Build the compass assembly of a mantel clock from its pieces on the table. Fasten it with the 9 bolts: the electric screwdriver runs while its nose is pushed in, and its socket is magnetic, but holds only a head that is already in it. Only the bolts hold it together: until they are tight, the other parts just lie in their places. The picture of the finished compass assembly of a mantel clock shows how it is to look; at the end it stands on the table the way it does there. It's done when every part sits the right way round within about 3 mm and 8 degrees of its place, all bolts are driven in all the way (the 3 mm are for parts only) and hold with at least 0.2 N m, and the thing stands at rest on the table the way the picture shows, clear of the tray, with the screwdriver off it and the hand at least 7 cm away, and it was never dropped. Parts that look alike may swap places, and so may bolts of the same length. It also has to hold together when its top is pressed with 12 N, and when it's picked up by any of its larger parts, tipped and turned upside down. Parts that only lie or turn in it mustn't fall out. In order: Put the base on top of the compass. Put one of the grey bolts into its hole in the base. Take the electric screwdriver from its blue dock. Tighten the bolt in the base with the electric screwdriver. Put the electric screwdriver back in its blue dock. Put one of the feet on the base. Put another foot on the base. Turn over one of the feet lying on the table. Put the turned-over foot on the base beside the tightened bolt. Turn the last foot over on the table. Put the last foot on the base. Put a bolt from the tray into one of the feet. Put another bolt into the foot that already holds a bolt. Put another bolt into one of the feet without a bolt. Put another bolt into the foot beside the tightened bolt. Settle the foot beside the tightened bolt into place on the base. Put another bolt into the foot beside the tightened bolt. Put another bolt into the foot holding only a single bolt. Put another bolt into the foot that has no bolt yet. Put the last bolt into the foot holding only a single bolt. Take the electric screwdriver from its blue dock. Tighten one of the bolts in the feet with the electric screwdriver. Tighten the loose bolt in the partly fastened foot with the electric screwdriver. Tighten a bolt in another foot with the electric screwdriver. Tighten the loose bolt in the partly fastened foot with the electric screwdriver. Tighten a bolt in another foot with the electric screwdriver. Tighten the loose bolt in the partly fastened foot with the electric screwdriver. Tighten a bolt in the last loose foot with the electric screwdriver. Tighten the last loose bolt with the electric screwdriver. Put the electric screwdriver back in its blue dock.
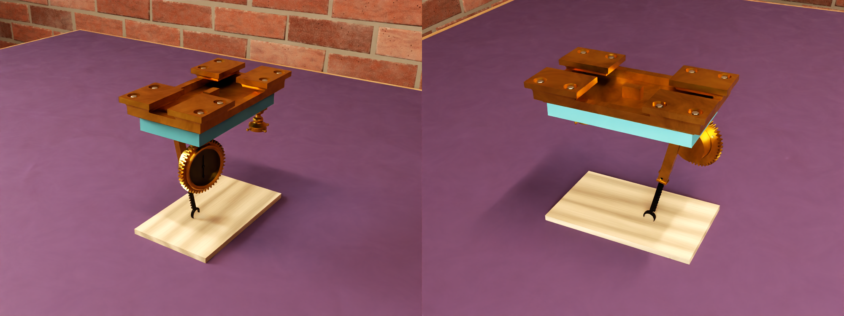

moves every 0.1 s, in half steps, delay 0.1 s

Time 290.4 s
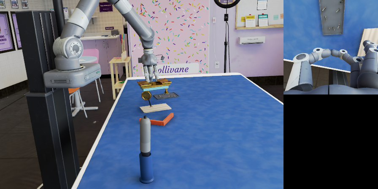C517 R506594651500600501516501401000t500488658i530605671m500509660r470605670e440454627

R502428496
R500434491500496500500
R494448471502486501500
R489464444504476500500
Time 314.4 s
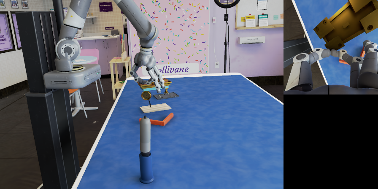C517 R495585586485596522590523462000t500488658i530605671m500509659r470605670e441446591

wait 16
Rt500502500m500498499
Rt500501500m500499500
Rt500499500m500501500
Rt500497500m500503500
Rt500495500m500504500
Rt500496500i500507496m500504500r500507496
Ri500512492r500512493
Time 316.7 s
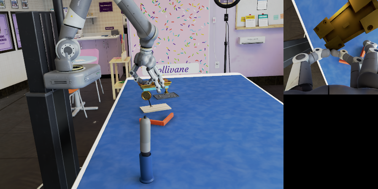C517 R495585586485596522590523462003t500485658i530605671m500512659r470605670e441446591

Ri500514490m500502500r500513492
Ri500512491r500512491
Ri500509493r500507494
Rr500505496
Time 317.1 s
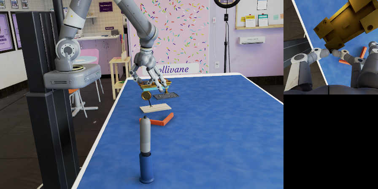C517 R495585586485596522590523462007t500484658i530621660m500514660r470620661e441446591

Rr500505496
hold
Ri500501499r500502498
hold
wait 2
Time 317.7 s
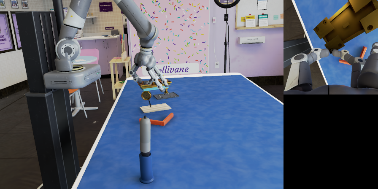C517 R495585586485596522590523462007t500484658i530625657m500514660r470622659e441446591

hold
Rr500503497
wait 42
R500498500
R498488499
R498474499
R499454502
R501440503
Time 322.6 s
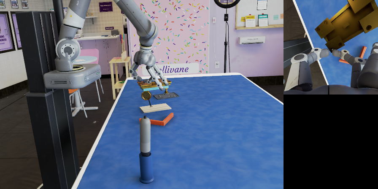C517 R495581586485596522590523462007t500484658i530625657m500514660r470622659e437444590

R506436507500496500500
R511444519498490499500
R525472545496476498500
R538500571495462497500
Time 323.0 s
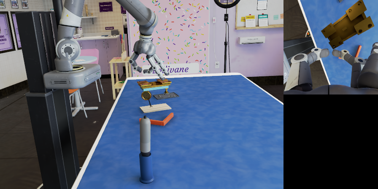C517 R497568589485597521592521467007t500484658i530625657m500514660r470622659e430442590

R547516584494454495500
R549522589493452492500
R546526590495450491500
R546528595496450489500
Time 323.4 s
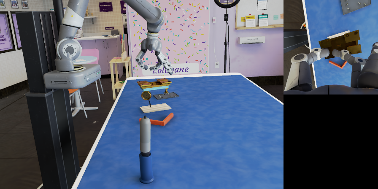C517 R507572607483598510599517501007t500484658i530625657m500514660r470622659e440446598

R546528595496450489500
R545526596499450488500
R548526595499450488500
R550526592501452489500e533532547
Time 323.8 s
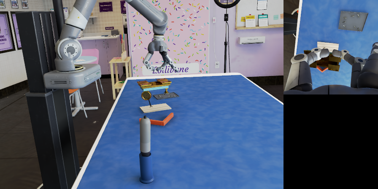C517 R517578628488599502592510538007t500484658i530625657m500514660r470622659e449453608

R548526591501450487500
R547526593503450488500
R546524590503452488500
R547526584503454488500
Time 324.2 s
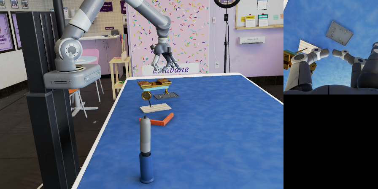C517 R529584651496600499568503573007t500484658i530625657m500514660r470622659e457461617

R542536571504462491500
R534550549505472494500
R522566524504484495500
R510576507502492496500
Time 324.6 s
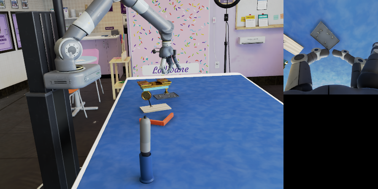C517 R536593663500600501551499586007t500484658i530625657m500514660r470622659e465471623

R504584500502498496500
R502588501
R499582497
R497568496
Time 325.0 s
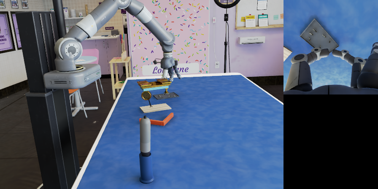C517 R537612664501600501549498587007t500484658i530625657m500514660r470622659e472480626

R499546497
R500528500
R500512500
hold
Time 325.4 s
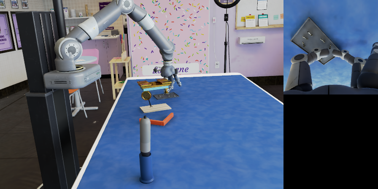C517 R537621664502600501549498587007t500484658i530625657m500514660r470622659e474484627

hold
R501500498
hold
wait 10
R498502499500496500500
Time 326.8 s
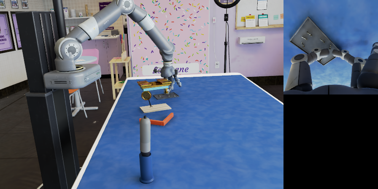C517 R537622664502600502549498587007t500484658i530625657m500514660r470622659e474484627

R498508499500490500500
R498512499500484500500
R497514501500482500500e505508503
R497512501500486500500
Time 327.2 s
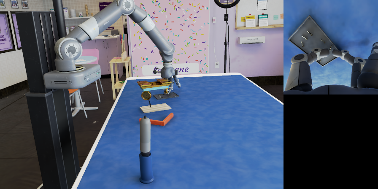C517 R537623663502600502541498591007t500484658i530625657m500514660r470622659e475485627

R499506502500492500500
hold
Rm500500501
hold
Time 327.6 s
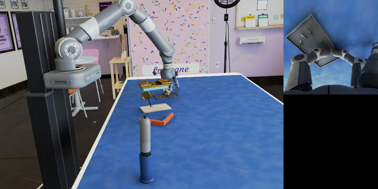C517 R536625664502600502536498593007t500484658i530625657m500514660r470622659e476486627

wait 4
R499500497
R499502497
R501502498
R501502498
hold
hold
Rm500501501
hold
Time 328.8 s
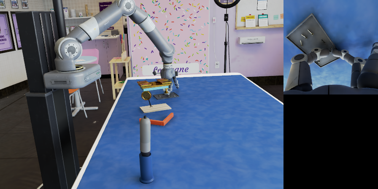C517 R536625663502600502536498593007t500484658i530625657m500514660r470622659e476486627

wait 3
Rt500505500m500496500r500502498
Rm500495500
hold
Rt500504500m500495500r500503497
Rt500500499m500499499
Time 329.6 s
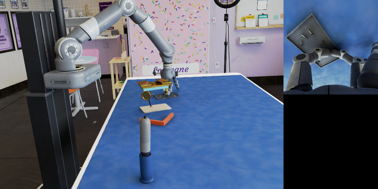C517 R536625663502600502536498593000t500488658i530625657m500510660r470621660e476486627

Ri500495504m500497498r500501499
Rt500501498i500493506r500499501
Rt500502499i500493506m500497499r500498502
Ri500493506r500498502
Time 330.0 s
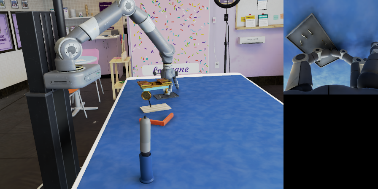C517 R536625663502600502536498593000t500487658i530619662m500510660r470619662e476486627

Ri500493505r500498502
hold
Ri500497502
Ri500498501
hold
Rr500499500
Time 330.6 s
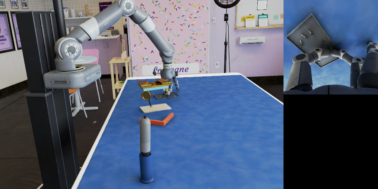C517 R536625663502600502536498593000t500487658i530611667m500510660r470617664e476486627

R500498500i500499501m500496498r500499501
R501490498t500503498i500498501r500497502
R499482497500504500500i500497502r500494504
R490480498500520496500i500496502r500497502
R481482498499538488500i500497502r500496503
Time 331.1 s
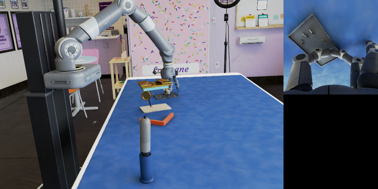C517 R536622663502600502540497592000t500487658i530609669m500510660r470612667e473483627

R473490496494554484500r500496503
R467498495493566481500r500496502
R466500497491570482500r500499500
R469496496488570483500r500499500
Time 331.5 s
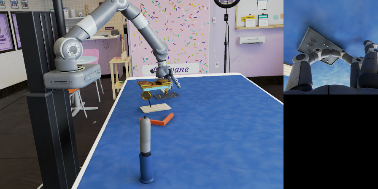C517 R530621662513599495575493566000t500487658i530606670m500510660r470608670e460478640

R470496497483568483500r500497501
R471498500483568485500e424540592
R471500500481568489500
R472500498479568492500i500499500
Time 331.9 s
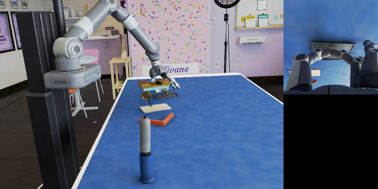C517 R523620661515595473598488514000t500487658i530606671m500510660r470605671e445485658

R473500496478568494500
R474500494477568498500
R474500494477568502500
R476500495478568505500
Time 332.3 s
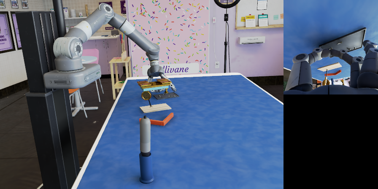C517 R517619660501590456594484471000t500487658i530605671m500510660r470605671e442499667

R475500493479566508500
R473502492480566510500
R476502491482568514500
R477502492486566516500
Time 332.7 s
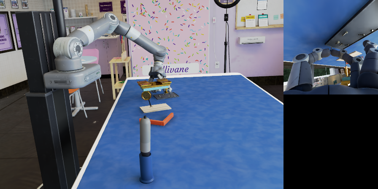C517 R511619659472582450569481430000t500487658i530605671m500510660r470605671e452512666

R479504492488560516500
R481510493491552515500
R486516496496532509500
R494518499500512504500
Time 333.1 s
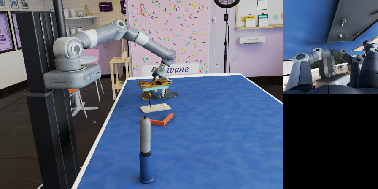C517 R506620658445574460537479410000t500487658i530605671m500510660r470605671e462519661

R497512501501502503500
hold
hold
hold
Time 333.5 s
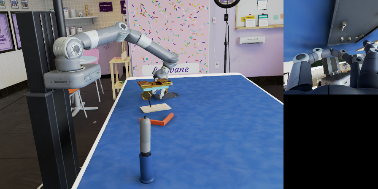C517 R506623658443573462535480409000t500487658i530605671m500510660r470605671e463521660

hold
hold
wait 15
R504502500
R509504500
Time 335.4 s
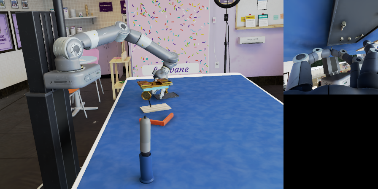C517 R506623658443573462535480409000t500487658i530605671m500510660r470605671e464521660

R511504501
R509500504
R509498504
R509496504
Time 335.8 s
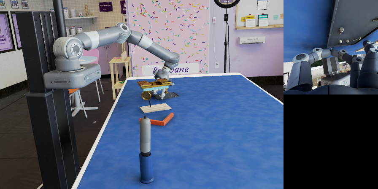C517 R509623659443573462535480409000t500487658i530605671m500510660r470605671e465523659

R508494502
R510494502
R510496502
R507500503
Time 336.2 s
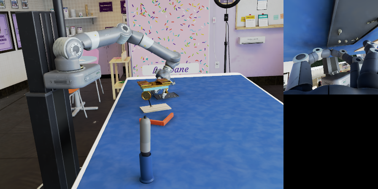C517 R511622660443573462535480409000t500488658i530605671m500509660r470605671e467524658

R504500502
R500496500
R496490498
R491484496501500498500
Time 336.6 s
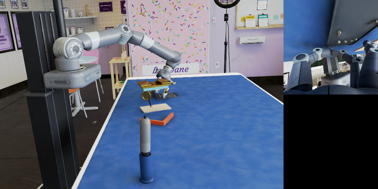C517 R511621660443573462535480409000t500488658i530605671m500509660r470605671e467524658

R486474493503502495500
R482468492505502489500e458442520
R486468487513504477500
R491470482518508466500
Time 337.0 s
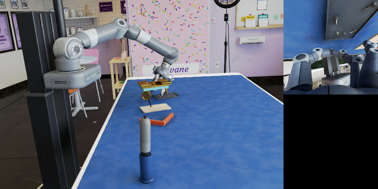C517 R508616658450580467532482407000t500488658i530605671m500509660r470605671e458511661

R492470479523510460500
R492472479525508456500
R494474480526506455500e410406498
R494476480525504456500
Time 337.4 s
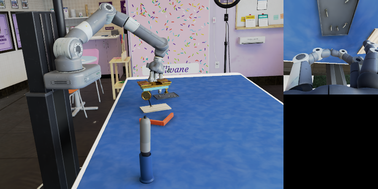C517 R507610654477596488521492402000t500488658i530605671m500509660r470605671e440488662

R495478482522502462500
R495484487515500474500
R498490490508500484500
R499498497502500490500
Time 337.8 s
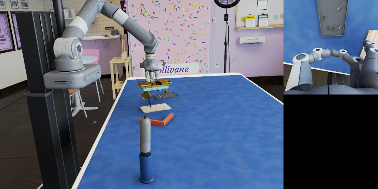C517 R506606651498600500519501402000t500488658i530605671m500509660r470605671e431476657

R498500499
Rt500502499
hold
hold
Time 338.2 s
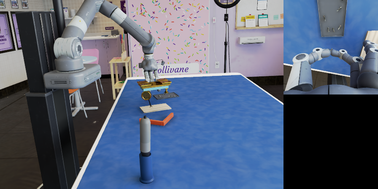C517 R506606651500600500519500402000t500488658i530605671m500509660r470605671e429475657

hold
hold
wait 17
R500492500
R497482501
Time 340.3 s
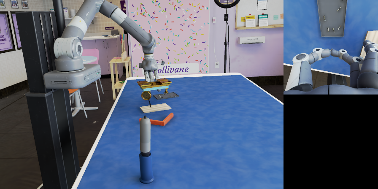C517 R506605651500600500519500402000t500488658i530605671m500509660r470605671e429475657

R497466501
R500450500
R501436503
R501430503
